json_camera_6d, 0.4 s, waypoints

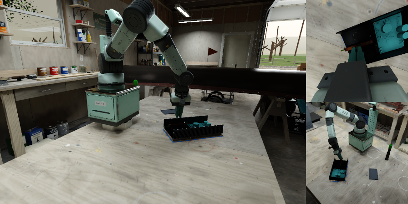R 139 69 909, -3 85 53, 99 -3 10, 6. Camera 418, 1 -97 -26
{"arm": {"position": [0.139, 0.069, 0.909], "rotation": [-0.102, -0.526, 0.845, 0.994, -0.030, 0.101], "gripper": 0.006}}

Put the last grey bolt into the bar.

{"arm": {"position": [0.120, 0.078, 0.902], "rotation": [-0.213, -0.528, 0.822, 0.974, -0.048, 0.221], "gripper": 0.000}}
